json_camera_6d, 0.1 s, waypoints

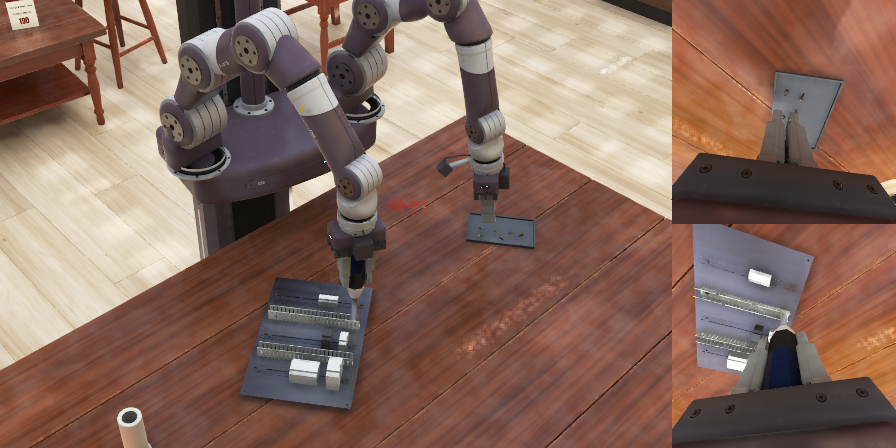R 36 95 1568, 0 78 63, 95 -19 23, 33. L 328 -20 1833, 14 79 60, 22 -61 76, 8. Base. Camera 1218, 1 -77 -64
{"right": {"position": [0.036, 0.095, 1.568], "rotation": [-0.298, -0.604, 0.739, 0.955, -0.185, 0.233], "gripper": 0.033}, "left": {"position": [0.328, -0.020, 1.833], "rotation": [-0.964, -0.028, 0.264, 0.225, -0.615, 0.756], "gripper": 0.008}, "base": [0.000, 0.000, 0.000]}

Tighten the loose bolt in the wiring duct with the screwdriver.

{"right": {"position": [0.036, 0.097, 1.570], "rotation": [-0.296, -0.607, 0.737, 0.955, -0.189, 0.228], "gripper": 0.000}, "left": {"position": [0.328, -0.020, 1.833], "rotation": [-0.964, -0.027, 0.264, 0.225, -0.615, 0.756], "gripper": 0.009}, "base": [0.000, 0.001, -0.001]}
